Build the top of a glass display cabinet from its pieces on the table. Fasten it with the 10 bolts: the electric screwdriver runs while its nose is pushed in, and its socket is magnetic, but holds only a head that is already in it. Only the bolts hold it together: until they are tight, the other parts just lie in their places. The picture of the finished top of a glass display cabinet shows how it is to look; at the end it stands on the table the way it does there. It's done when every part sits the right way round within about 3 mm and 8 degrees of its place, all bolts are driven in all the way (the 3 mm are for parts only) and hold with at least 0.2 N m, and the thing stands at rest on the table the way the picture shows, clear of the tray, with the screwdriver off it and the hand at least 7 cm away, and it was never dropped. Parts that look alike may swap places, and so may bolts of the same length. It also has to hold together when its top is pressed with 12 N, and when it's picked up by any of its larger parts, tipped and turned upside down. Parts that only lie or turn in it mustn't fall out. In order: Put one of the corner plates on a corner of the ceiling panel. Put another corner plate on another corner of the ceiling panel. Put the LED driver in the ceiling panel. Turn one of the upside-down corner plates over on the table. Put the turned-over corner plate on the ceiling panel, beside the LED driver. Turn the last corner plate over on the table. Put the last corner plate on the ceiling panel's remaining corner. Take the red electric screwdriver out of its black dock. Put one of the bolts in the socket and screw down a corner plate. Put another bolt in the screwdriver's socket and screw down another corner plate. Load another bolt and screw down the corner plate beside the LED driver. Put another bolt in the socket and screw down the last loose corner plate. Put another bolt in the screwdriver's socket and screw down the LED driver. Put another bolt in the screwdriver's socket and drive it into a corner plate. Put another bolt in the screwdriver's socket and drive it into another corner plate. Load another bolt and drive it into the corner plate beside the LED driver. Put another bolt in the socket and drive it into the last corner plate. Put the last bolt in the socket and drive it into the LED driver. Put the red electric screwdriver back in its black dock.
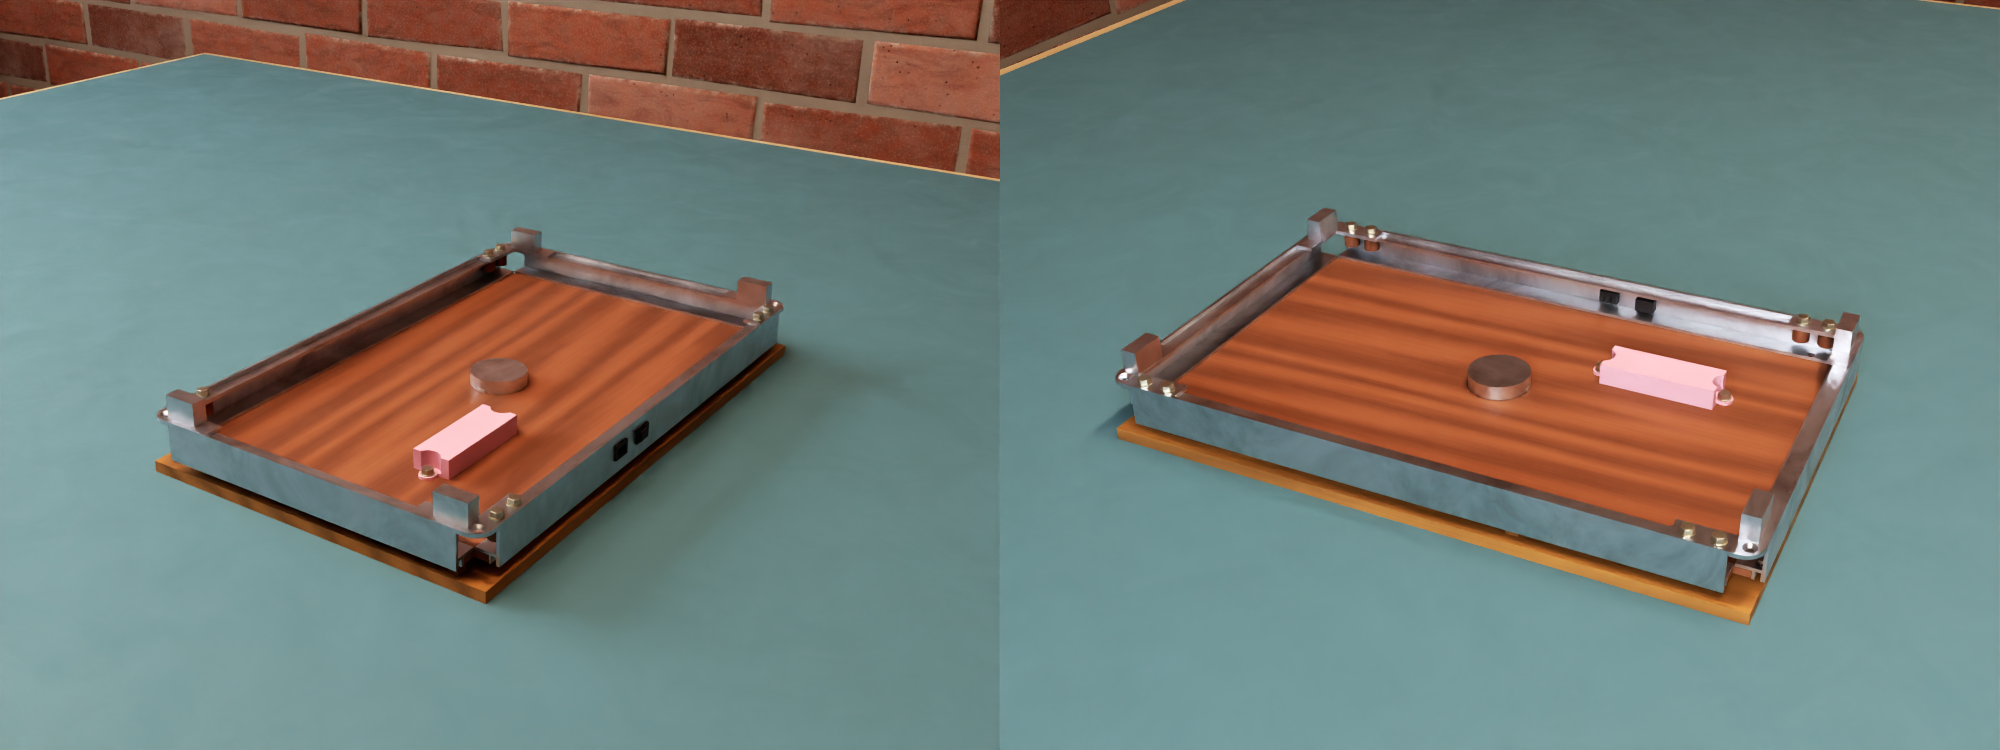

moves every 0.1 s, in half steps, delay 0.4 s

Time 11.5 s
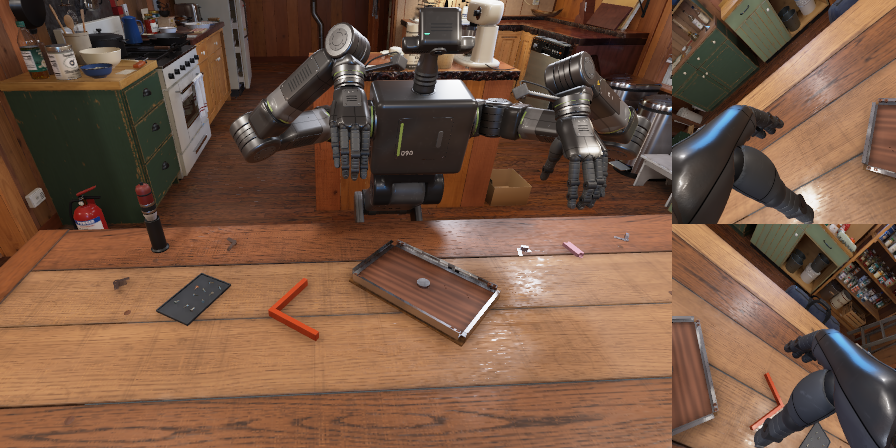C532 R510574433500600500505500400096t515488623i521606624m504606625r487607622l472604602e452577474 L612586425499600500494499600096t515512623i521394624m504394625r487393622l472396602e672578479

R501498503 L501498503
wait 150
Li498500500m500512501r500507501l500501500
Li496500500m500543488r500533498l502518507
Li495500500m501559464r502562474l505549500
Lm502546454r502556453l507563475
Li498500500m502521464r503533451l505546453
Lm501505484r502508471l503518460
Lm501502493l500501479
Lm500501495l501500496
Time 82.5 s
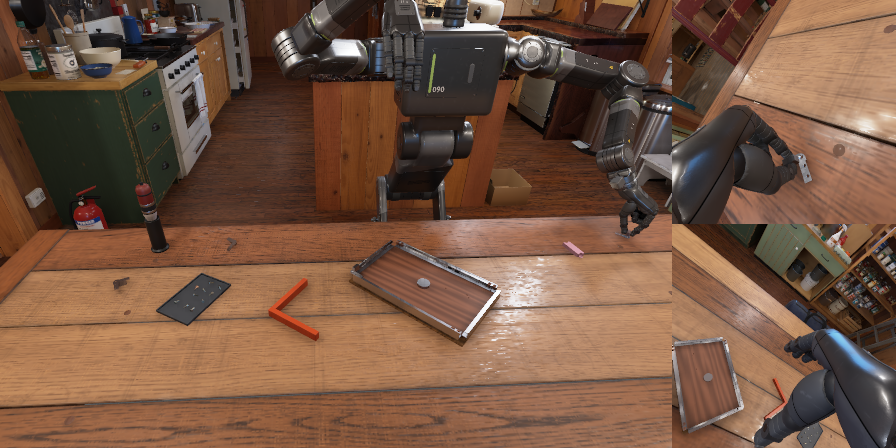C532 R534538452500600500505500400096t515488623i521606624m504606625r487607622l472604602e475536504 L714651486499600500416500554000t515464624i516445626m506456567r490460560l479460554e721565563

Lr500498499
L500498500
hold
hold
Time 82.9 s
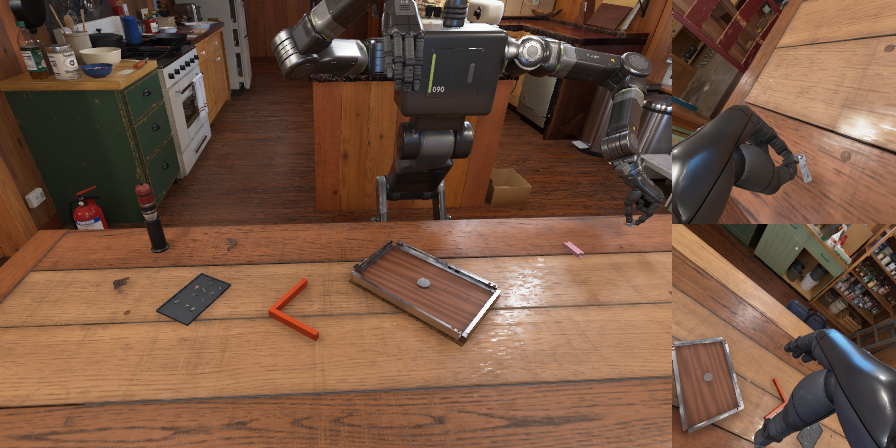C532 R534538453500600500505500400096t515488623i521606624m504606625r487607622l472604602e475536504 L713642486499600499416500554000t515464624i516445626m506455565r490459558l478459552e722559565

hold
L497498501
hold
hold
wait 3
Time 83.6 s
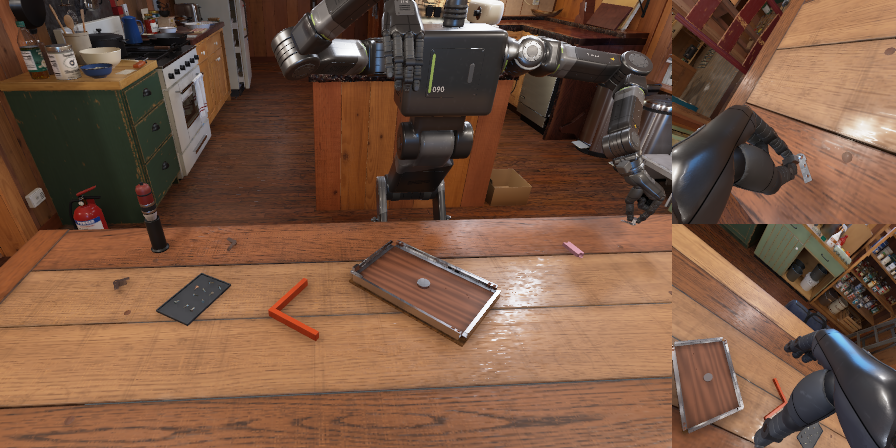C532 R534538452500600500505500400096t515488623i521606624m504606625r487607622l472604602e475536504 L713641486499600500416499554000t515464624i516445626m506455565r490457557l478459552e723559565

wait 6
L500496500
L498478499t501493498
L495456497500502500500
L478446485500512500500
L461454470502522501500
L445464458504532502500
L437472450504538502500
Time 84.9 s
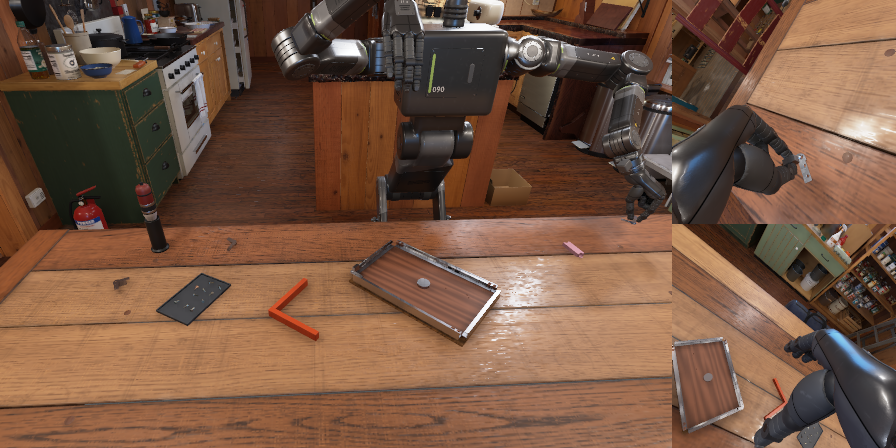C532 R534538452500600500505500400096t515488623i521606624m504606625r487607622l472604602e475536504 L713639486499600500416499554000t515464624i516445626m506455565r490457557l478459552e723558565

L434474448504540502500
L433472450504540502500
L436470454503540504500
L435472455501540503500
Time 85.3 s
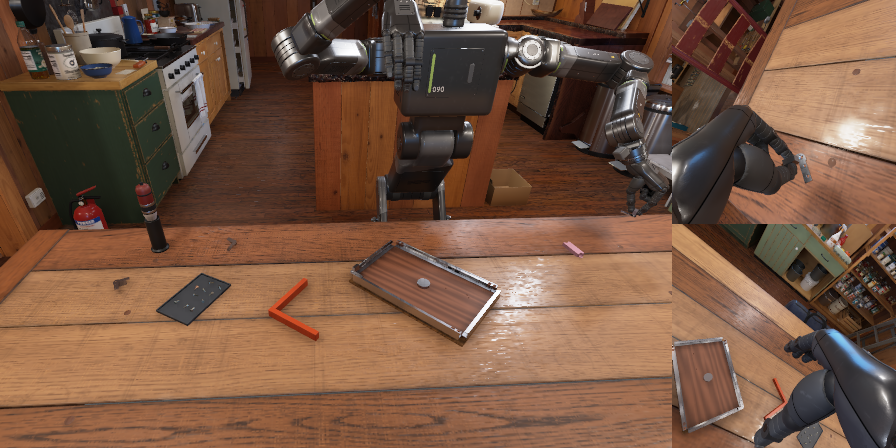C532 R534538453500600500505500400096t515488623i521606624m504606625r487607622l472604602e475536504 L705631480498600501426498567000t515464624i516445626m506455565r490457557l478459552e723558564

L440472458497540501500
L443472462496540500500
L448474466496538500500
L448474469496536500500
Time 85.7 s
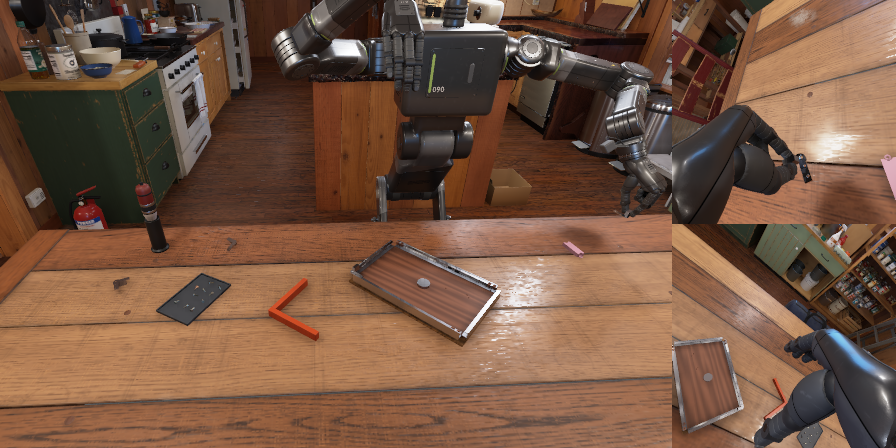C532 R534539452500600500505500400096t515488623i521606624m504606625r487607622l472604602e475536504 L692626470498600504447495585000t515464624i516445626m506455565r490457557l478459552e721564558

L453476473496534500500
L460476477496530500500
L467480482496524500500e495500482
L473484487496518498500
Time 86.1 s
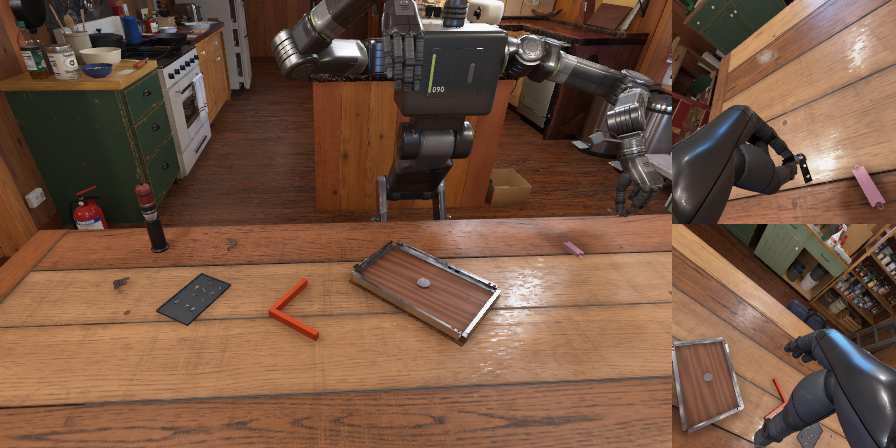C532 R534539452500600500505500400096t515488623i521606624m504606625r487607622l472604602e475536504 L681621462499600503472497596000t515464624i516445626m506455565r490457557l478459552e719568552

L484490492498512499500
L492494498
hold
hold
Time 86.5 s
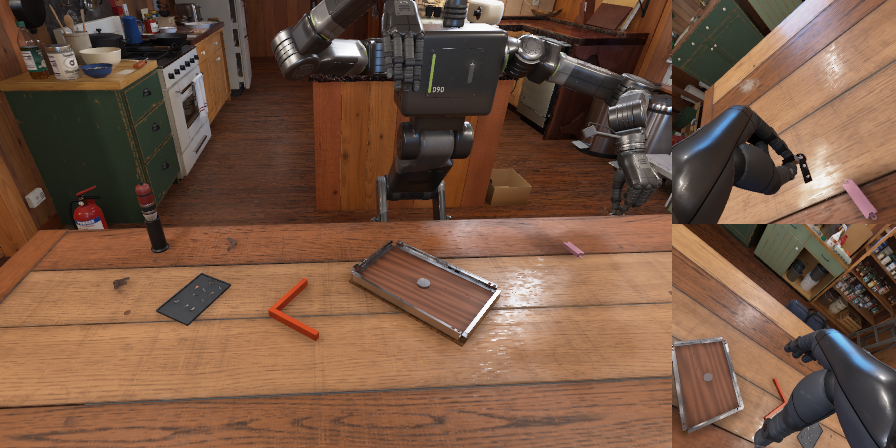C532 R534539452500600500505500400096t515488623i521606624m504606625r487607622l472604602e475536504 L673616457500600500492500600000t515464624i516445626m506455565r490457557l478459552e717570547

hold
B501498500
B503491500
B507478500
B511464501
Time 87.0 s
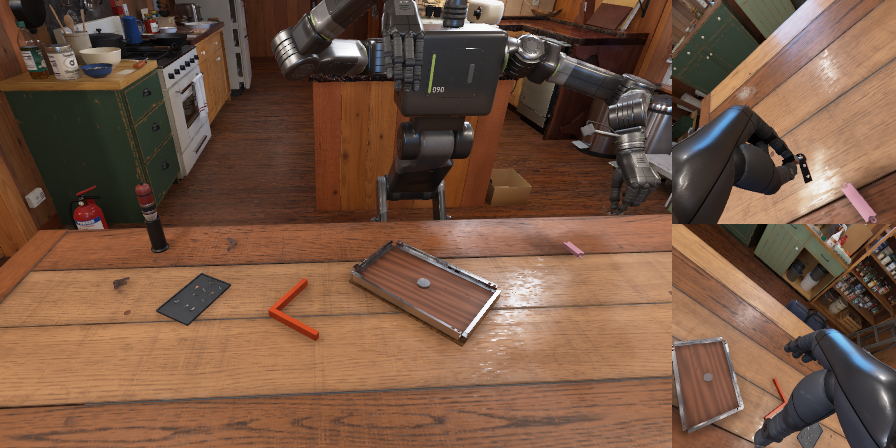C532 R534539452500600500505500400096t515488623i521606624m504606625r487607622l472604602e475536504 L673616457500600500495500600000t515464624i516445626m506455565r490457557l478459552e717570546

B515452501
B518445501
B520441501
B520441501
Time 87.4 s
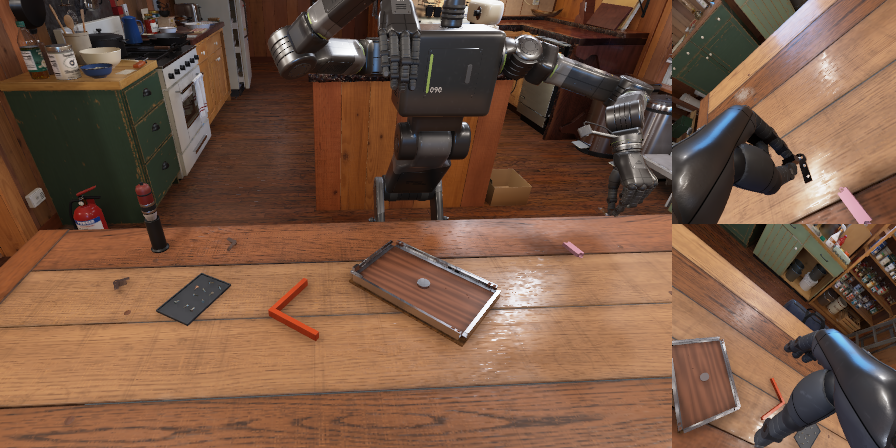C532 R530538451499600500505500400096t515488623i521606624m504606625r487607622l472604602e471536502 L668616455499600500494500600000t515464624i516445626m506455565r490457557l478459552e713570545

B518444501
B516451501
B513461501
B509474500
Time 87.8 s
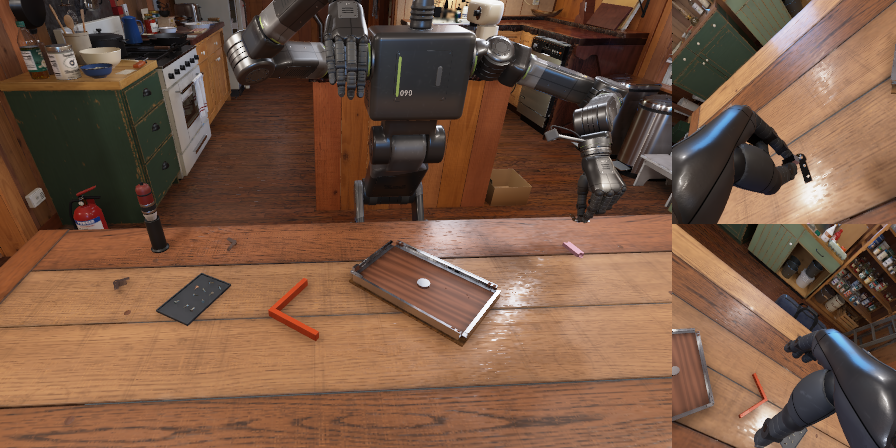C532 R505539441501600500505500400096t515488623i521606624m504606625r487607622l472604602e450537494 L644616446500600500494500600000t515464624i516445626m506455565r490457557l478459552e692570537

B504488500
hold
hold
hold
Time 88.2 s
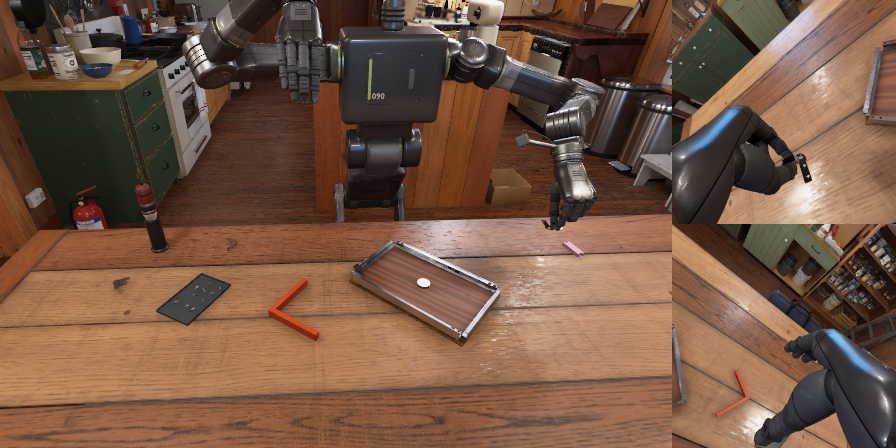C532 R486539433501600500505500400096t515488623i521606624m504606625r487607622l472604602e430536485 L625616439500600500494500600000t515464624i516445626m506455565r490457557l478459552e672570530

hold
hold
hold
hold
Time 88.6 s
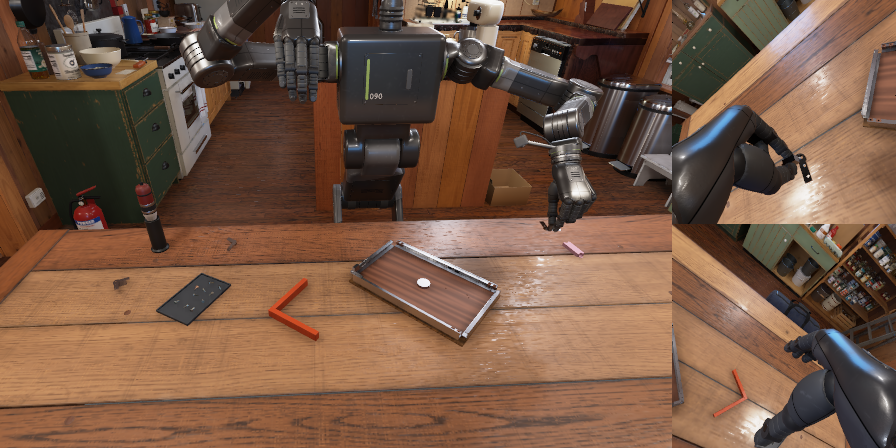C532 R487538434500600500506500400096t515488623i521606624m504606625r487607622l472604602e427536484 L626616439500600500494500600000t515464624i516445626m506455565r490457557l478459552e669570529

hold
hold
hold
hold
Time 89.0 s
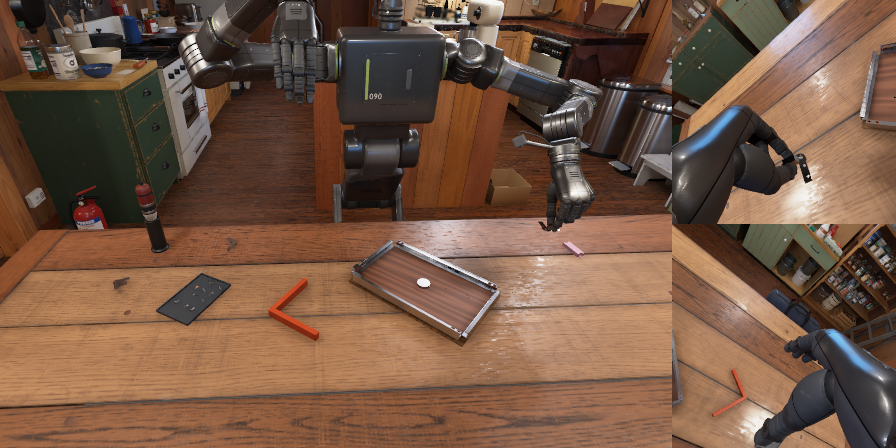C532 R486539433500600500505500400096t515488623i521606624m504606625r487607622l472604602e427536484 L625616438500600500494500600000t515464624i516445626m506455565r490457557l478459552e669570528

L490500493500496500500
L472506480498488499500
L451514463496480498500
L434520448496472498500
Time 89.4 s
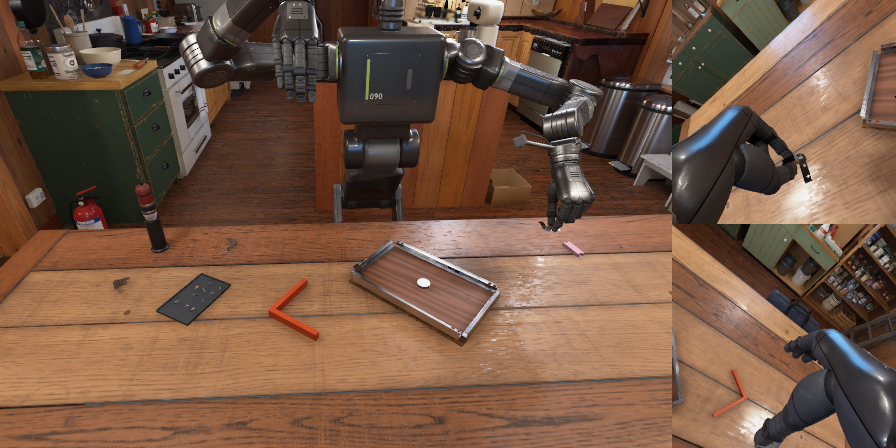C532 R486539433500600500506500400096t515488623i521606624m504606625r487607622l472604602e427536484 L625616439500600500494500600000t515464624i516445626m506455565r490457557l478459552e669570528

L425524440496468500500
L418526436494466499500
L419524437495466497500
L419524437495466497500
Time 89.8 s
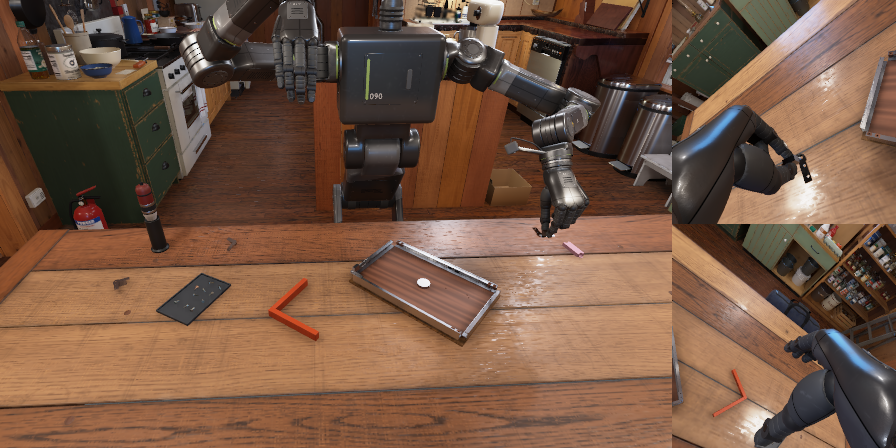C532 R486538433500600500506500400096t515488623i521606624m504606625r487607622l472604602e427536484 L619618433500600499485501599000t515464624i516445626m506455565r490457557l478459552e665575523

L421522438493464497500e398528420
L418526439493464497500
L418526439495466496500
L420528440495466496500
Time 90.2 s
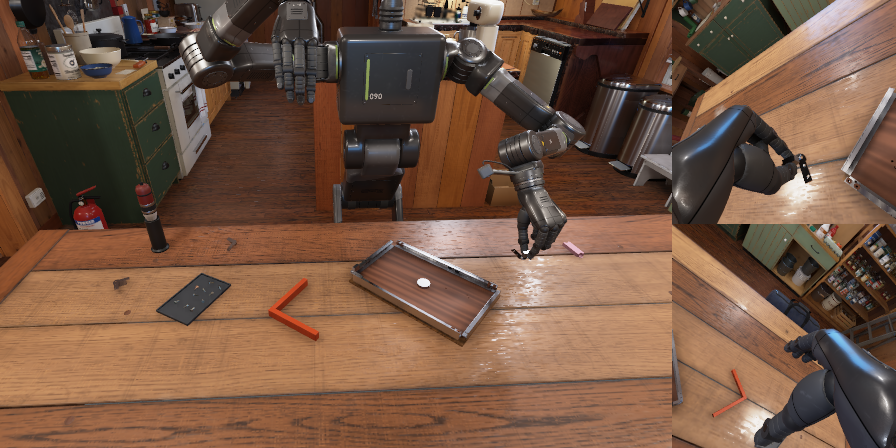C532 R486539433500600500506500400096t515488623i521606624m504606625r487607622l472604602e427536484 L603623420501600496462504593000t515464624i516445626m506455565r490457557l478459552e650586505

L422528440495466497500
L425526440495466497500
L432524443495470497500
L439522451495474496500e375460465
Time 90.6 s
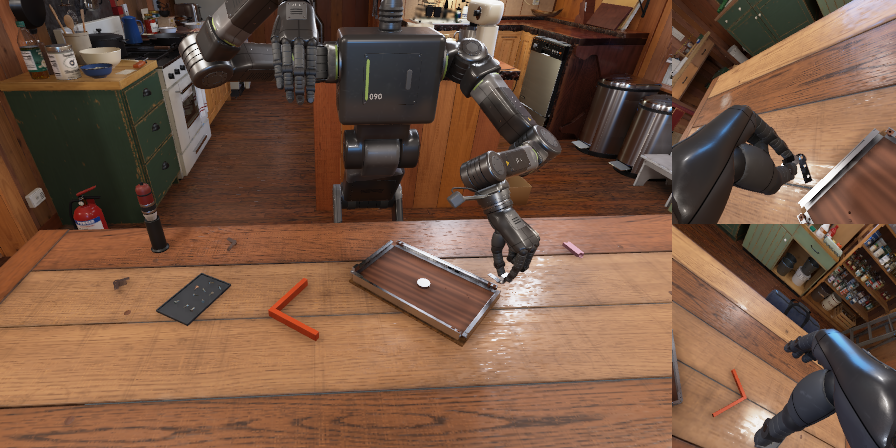C532 R486539433500600500505500400096t515488623i521606624m504606625r487607622l472604602e427536484 L588629407505600494441508581000t515464624i516446626m506455565r490457557l478459552e628591490

L457524464496482498500
L478526481498490499500e438468486
L496524494
L503512499t502493498
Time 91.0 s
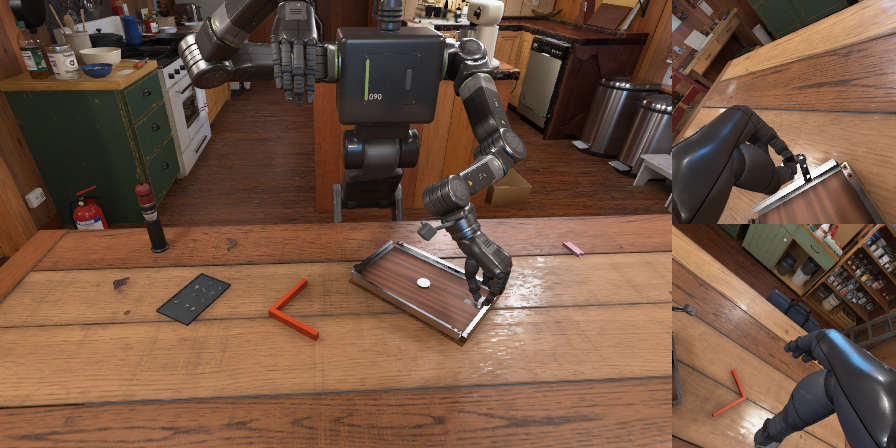C532 R486539433500600500505500400096t515488623i521606624m504606625r487607622l472604602e427536484 L571635394509599492424512564000t515464624i516446626m506455565r490457557l478459552e596587478

hold
hold
Lt501493498
hold
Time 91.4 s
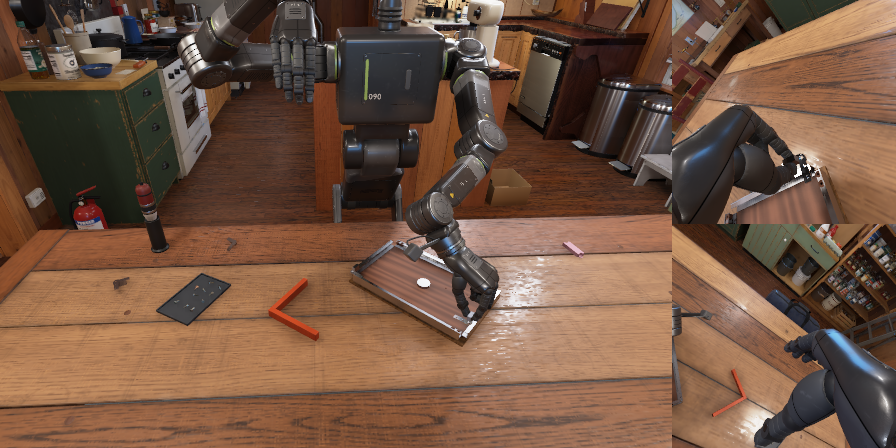C532 R486539433500600500506500400096t515488623i521606624m504606625r487607622l472604602e427536484 L568639391510599492421513560000t515464624i516446626m506455565r490457557l478459552e588583477

hold
hold
hold
hold
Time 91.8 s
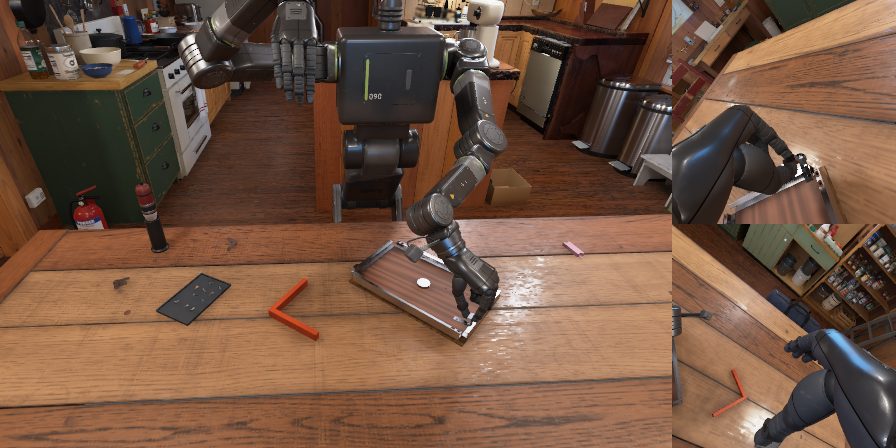C532 R486539433500600500506500400096t515488623i521606624m504606625r487607622l472604602e427536484 L568640391510599492421512561000t515464624i516446626m506455565r490457557l478459552e587583477

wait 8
Li501508497
hold
hold
hold
hold
hold
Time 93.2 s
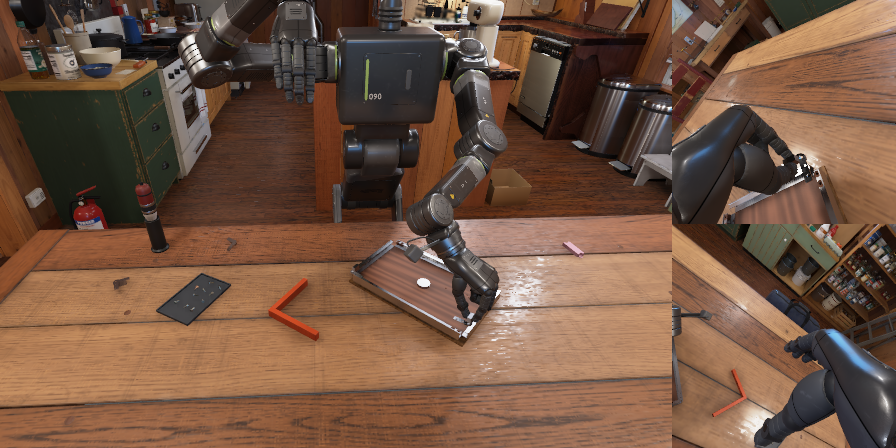C532 R486539433500600500506500400096t515488623i521606624m504606625r487607622l472604602e427536484 L568640391510599492421512561000t515464624i516446626m506455565r490457557l478459552e588583477

L503500504t500493498
L503508504498500499500
L505520504e500500500
L503526504498502499500t501493498
L503522504498502499500
L501512503
L501504503
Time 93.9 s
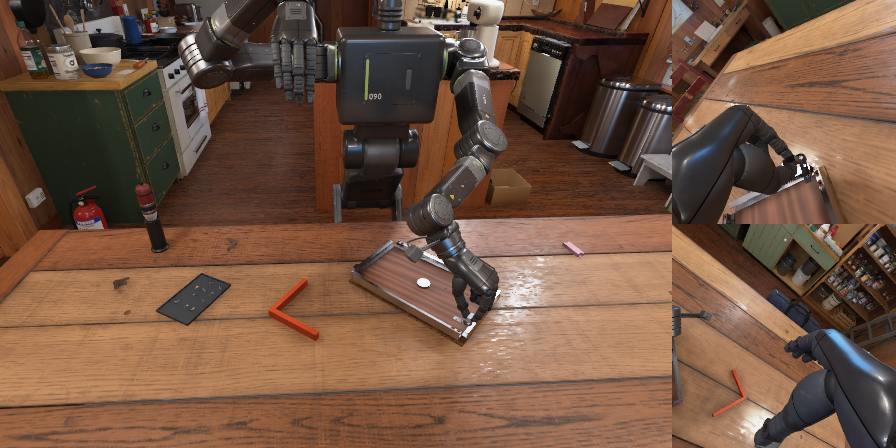C532 R486539433500600500506500400096t515488623i521606624m504606625r487607622l472604602e427536484 L569641391510599492421513560000t515464624i516446626m506455565r490457557l478459552e587584477

hold
hold
hold
hold
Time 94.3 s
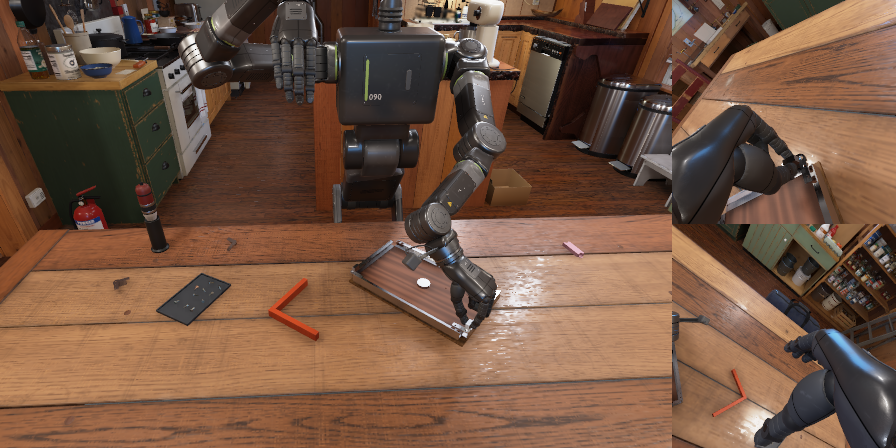C532 R486539433500600500506500400096t515488623i521606624m504606625r487607622l472604602e427536484 L569645392511599491422514561000t515464624i516446626m506455565r490457557l478459552e587585477

L501502503e499492497
L501506503
L504506502
L504506502e496494498
L504506502
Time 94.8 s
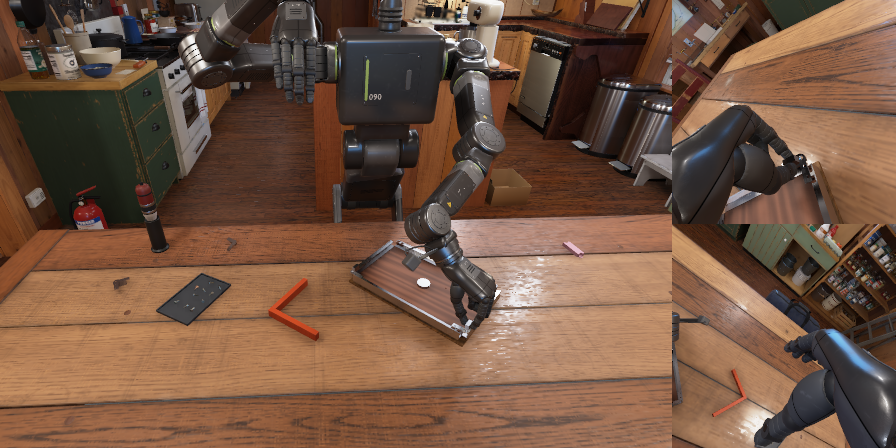C532 R486539433500600500506500400096t515488623i521606624m504606625r487607622l472604602e427536484 L569645392510599491422514561000t515464624i516446626m506455565r490457557l478459552e587585477

L501498503
L501496503
hold
hold
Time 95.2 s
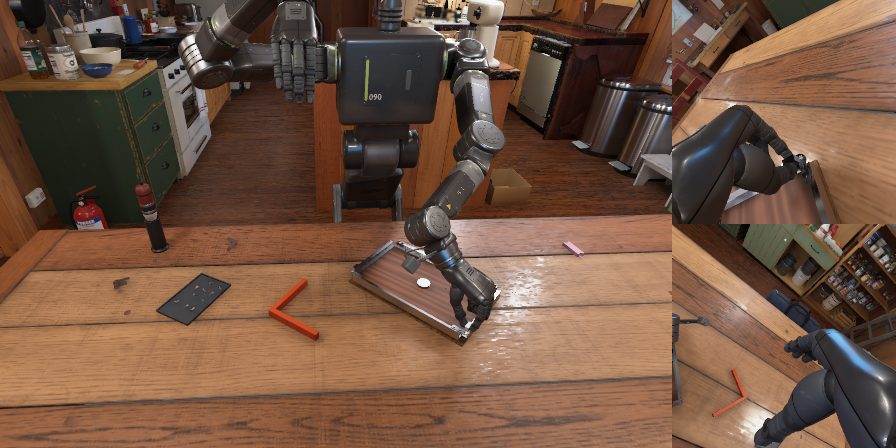C532 R486539433500600500506500400096t515488623i521606624m504606625r487607622l472604602e427536484 L569647392511599491422514561000t515464624i516446626m506455565r490457557l478459552e587584477

hold
hold
hold
hold
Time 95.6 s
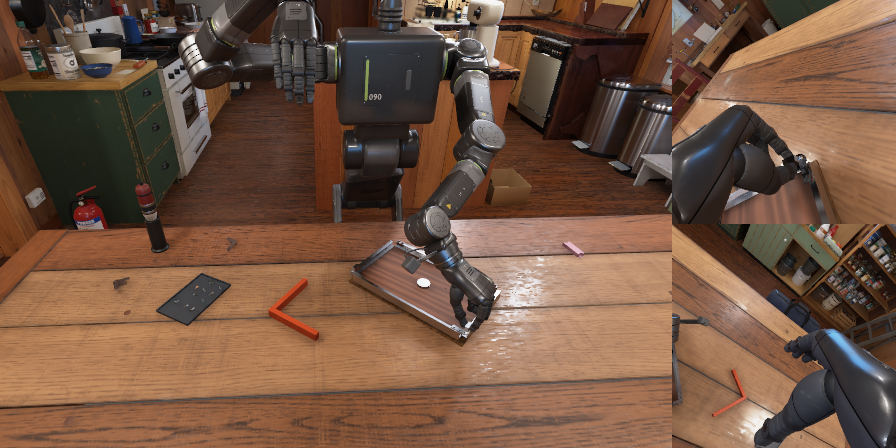C532 R486539433500600500506500400096t515488623i521606624m504606625r487607622l472604602e427536484 L569647392510599491422514561000t515464624i516446626m506455565r490457557l478459552e587583476

L502500501
L500502500
L498502499
Lt502493498
L497500501
